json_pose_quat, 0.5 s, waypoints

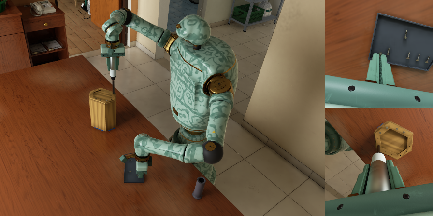R 467 -148 364, 0 0 -100, 99 -17 0, 31. L 472 287 36, 0 -1 -100, -36 -93 1, 2. Base. Camera 835 1080 1133, -38 -69 -62, -90 42 9
{"right": {"position": [0.467, -0.148, 0.364], "rotation": [0.000, 0.766, 0.643, -0.001], "gripper": 0.031}, "left": {"position": [0.472, 0.287, 0.036], "rotation": [0.004, 0.983, -0.181, 0.001], "gripper": 0.002}, "base": [0.000, 0.000, 0.000]}

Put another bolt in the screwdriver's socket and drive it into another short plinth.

{"right": {"position": [0.467, -0.149, 0.358], "rotation": [-0.001, 0.765, 0.643, 0.001], "gripper": 0.000}, "left": {"position": [0.492, 0.214, 0.092], "rotation": [0.195, 0.916, -0.348, 0.029], "gripper": 0.005}}
